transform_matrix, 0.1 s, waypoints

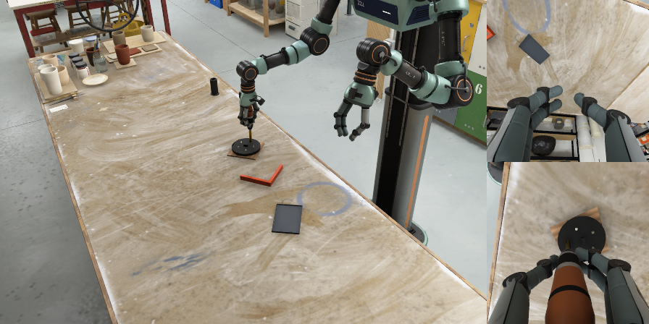R 490 -297 124, 0 0 -100, 91 41 0, 22, tips 0 -21 146, 12 18 146, -12 19 146. L 500 361 406, 36 10 -93, -18 98 4, 17, tips 0 18 146, 12 -16 146, -12 -16 146. Base. Camera 1248 1256 1108, -34 -75 -57, -89 45 -6
right matrix: -0.414 0.910 0.002 0.490 0.910 0.414 0.001 -0.297 0.000 0.003 -1.000 0.124; gripper: 0.022; thumb: 0.000 -0.021 0.146; index: 0.012 0.018 0.146; middle: -0.012 0.019 0.146
left matrix: -0.916 -0.183 0.356 0.500 -0.156 0.982 0.102 0.361 -0.369 0.038 -0.929 0.406; gripper: 0.017; thumb: 0.000 0.018 0.146; index: 0.012 -0.016 0.146; middle: -0.012 -0.016 0.146
base: 0.000 0.000 0.000

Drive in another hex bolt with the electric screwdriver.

right matrix: -0.414 0.910 0.004 0.490 0.909 0.414 0.045 -0.302 0.040 0.022 -0.999 0.126; gripper: 0.007; thumb: 0.000 0.006 0.134; index: 0.012 0.000 0.138; middle: -0.012 -0.003 0.138
left matrix: -0.919 -0.178 0.352 0.501 -0.153 0.983 0.100 0.360 -0.363 0.038 -0.931 0.406; gripper: 0.018; index: 0.012 -0.015 0.146
